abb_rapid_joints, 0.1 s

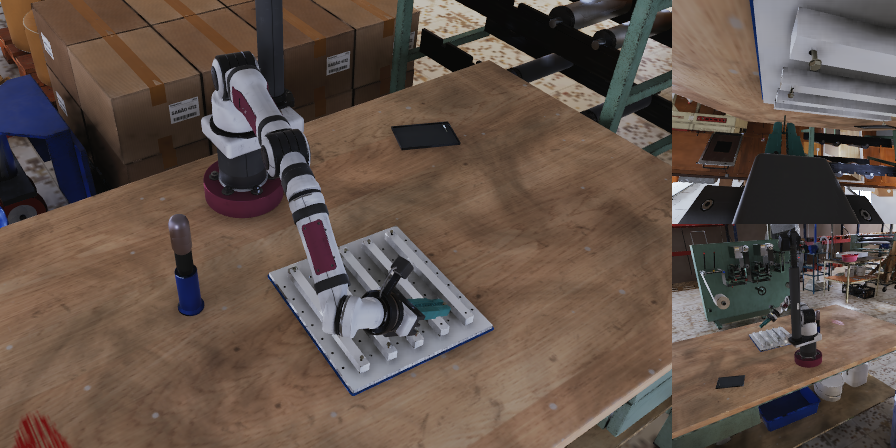R joints 13 81 40 25 105 23, 536 86 72, -2 88 -48, -100 -3 0, 6. Camera 1101 -553 968, -61 45 -65, 57 82 3
MoveAbsJ [13.2,81.2,39.8,25.0,105.1,22.8], vmax, fine, tool0;
g_MoveTo 6.1;

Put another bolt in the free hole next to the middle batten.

MoveAbsJ [13.3,83.3,37.5,25.4,104.6,23.1], vmax, fine, tool0;
g_MoveTo 0.0;
